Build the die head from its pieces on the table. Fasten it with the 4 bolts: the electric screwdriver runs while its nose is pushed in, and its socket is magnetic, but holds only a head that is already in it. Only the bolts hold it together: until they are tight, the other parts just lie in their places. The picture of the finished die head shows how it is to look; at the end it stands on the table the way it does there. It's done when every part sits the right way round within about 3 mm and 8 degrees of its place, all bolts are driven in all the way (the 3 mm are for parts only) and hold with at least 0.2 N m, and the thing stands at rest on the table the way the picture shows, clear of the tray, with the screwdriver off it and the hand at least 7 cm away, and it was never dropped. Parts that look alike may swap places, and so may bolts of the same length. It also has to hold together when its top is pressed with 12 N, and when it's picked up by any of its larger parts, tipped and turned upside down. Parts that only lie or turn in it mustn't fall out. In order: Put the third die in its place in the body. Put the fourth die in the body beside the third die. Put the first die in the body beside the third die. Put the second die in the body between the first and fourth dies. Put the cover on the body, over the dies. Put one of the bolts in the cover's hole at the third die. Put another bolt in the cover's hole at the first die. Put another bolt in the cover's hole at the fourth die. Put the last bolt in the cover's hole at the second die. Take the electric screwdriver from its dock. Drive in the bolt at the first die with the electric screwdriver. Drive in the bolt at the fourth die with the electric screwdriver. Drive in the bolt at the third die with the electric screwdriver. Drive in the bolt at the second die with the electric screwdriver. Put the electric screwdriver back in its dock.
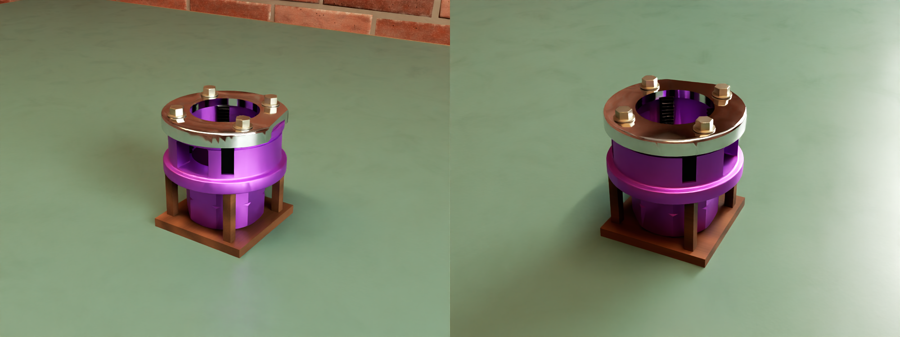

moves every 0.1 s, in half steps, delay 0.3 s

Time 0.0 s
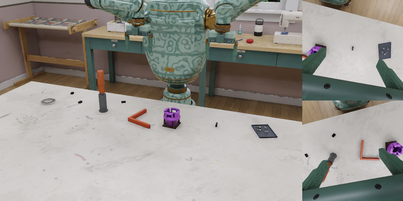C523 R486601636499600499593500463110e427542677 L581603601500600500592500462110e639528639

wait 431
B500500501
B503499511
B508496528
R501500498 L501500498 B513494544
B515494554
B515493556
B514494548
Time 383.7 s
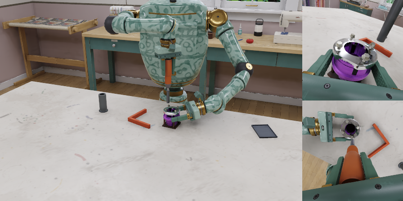C523 R521617593501600502408501460034e458566630 L523665583403521490490501599080e621629640

hold
hold
hold
hold
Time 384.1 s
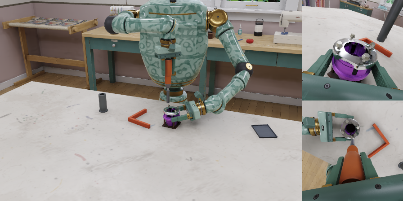C523 R521617593501600502408501460034e458566630 L523665583403521490490501599080e621629640

hold
hold
hold
hold
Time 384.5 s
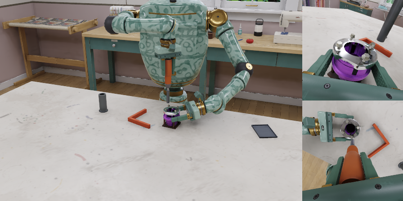C523 R521617593501600502408501460034e458566630 L523665583403521490490501599080e621629640

hold
hold
hold
hold
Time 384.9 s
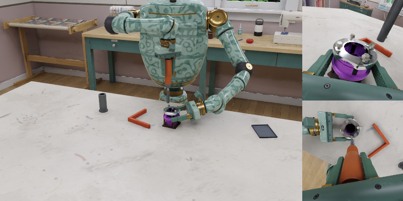C523 R521617593501600502408501460034e458566630 L523665583403521490490501599080e621629640

hold
hold
hold
hold
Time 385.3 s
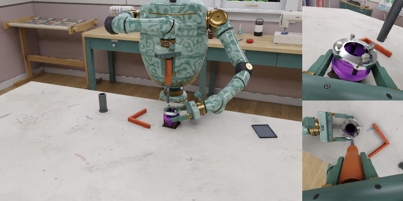C523 R521617593501600502408501460034e458566630 L523665583403521490490501599080e621629640

hold
hold
hold
R512498498
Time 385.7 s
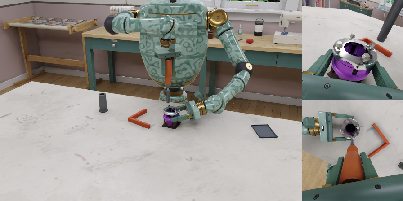C523 R521617593501600502408501460034e458566630 L523665583403521490490501599080e621629640

R524498495
R524504495
R514510497
R503510499
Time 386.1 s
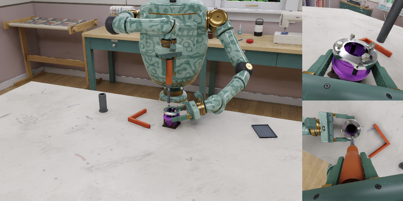C523 R523617593501600502408501460034e459566630 L523665583403521490490501599080e621629640

R496504498
R493500497
R492498499
R496490500
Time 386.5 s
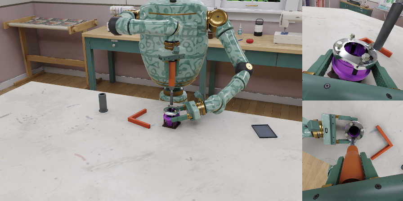C523 R525619592501600502408501460034e462567629 L523665583403521490490501599080e621629640

R498480504
R493482508
R482490512
R483496510
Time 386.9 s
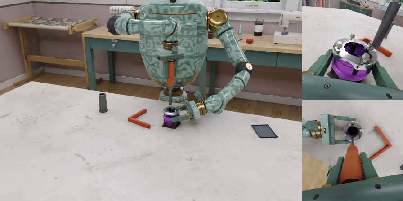C523 R524618592501600502408501460034e461566629 L523665583403521490490501599080e621629640

hold
hold
hold
hold
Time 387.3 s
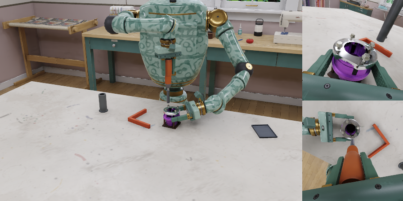C523 R521617593501600502408501460034e458566630 L523665583403521490490501599080e621629640

hold
hold
hold
hold
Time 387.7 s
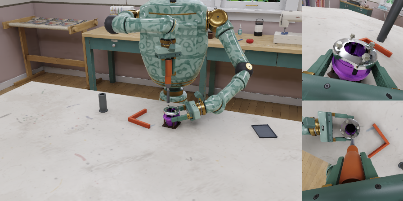C523 R521617593501600502408501460034e458566630 L523665583403521490490501599080e621629640

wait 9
R501496498
R501498492
R501498487
R502496490
